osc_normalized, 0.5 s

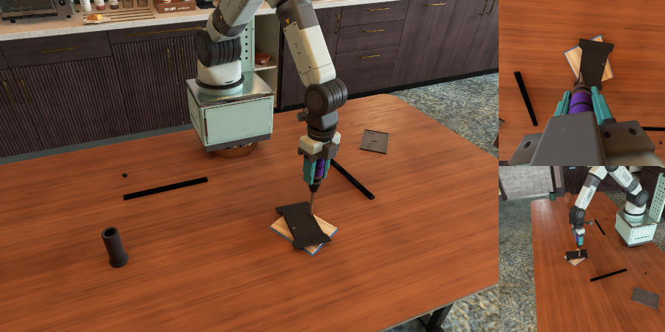R 465 85 927, 0 0 -100, 24 -97 1, 37. Camera 1099 -329 1505, -76 28 -59, 35 94 -1

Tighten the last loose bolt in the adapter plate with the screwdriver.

[-0.012, -0.005, -0.037, 0.000, 0.000, 0.000, 0.42]
